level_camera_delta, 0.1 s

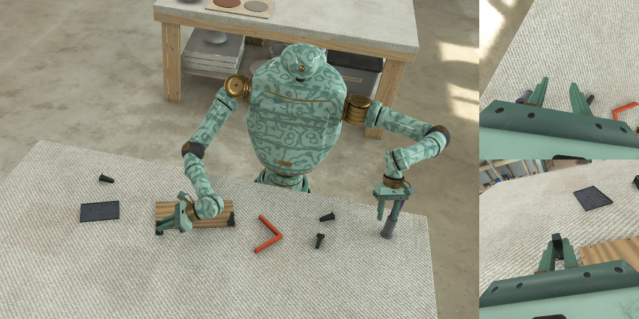R -197 1375 1223, -88 47 -9, -10 1 99, 15. L 598 1218 1175, 2 94 -33, -99 -2 -12, 42. Base. Camera 1441, 5 65 76, 100 -7 0

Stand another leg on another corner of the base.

R499501503500500500485 L500500500
